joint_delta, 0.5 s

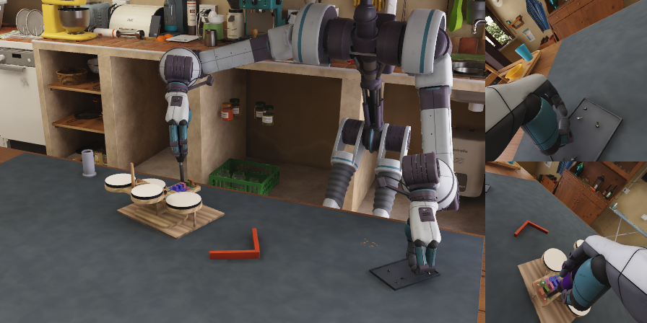R joints 42 72 -10 119 71 -66 12, 634 -408 948, -1 2 -100, 94 35 0, 24, tips 12 35 152, 33 76 153, 11 84 154. L joints 46 13 0 107 -4 -90 28, 752 330 789, 4 -2 -100, -88 -47 -3, 0, tips 24 -45 133, 27 -72 135, 8 -54 93. Torso joints 421. Base. Camera 2017 472 1547, -84 -41 -37, -44 90 0

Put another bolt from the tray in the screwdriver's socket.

R498498498500493501505486t515526493i498494498m498483494 L501500500499500500500500t500500500i500501500m500499500 B500500500
